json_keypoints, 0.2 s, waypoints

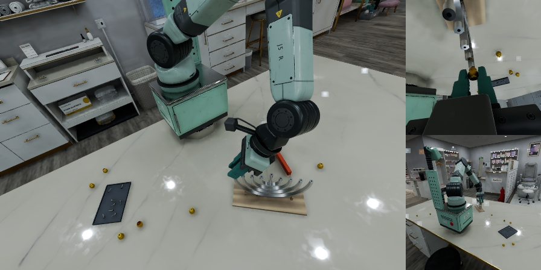R 391 -75 897, -36 -38 -85, 73 -69 0, 17. Camera 637 -253 1330, -67 29 -68, 51 84 -15
{"arm": {"points": [434.5, -29.5, 999.6, 377.8, -62.6, 897.5, 405.0, -88.2, 897.5]}}

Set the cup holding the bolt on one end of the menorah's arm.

{"arm": {"points": [433.8, -28.8, 999.2, 378.1, -63.0, 897.1, 403.2, -86.6, 897.1]}}
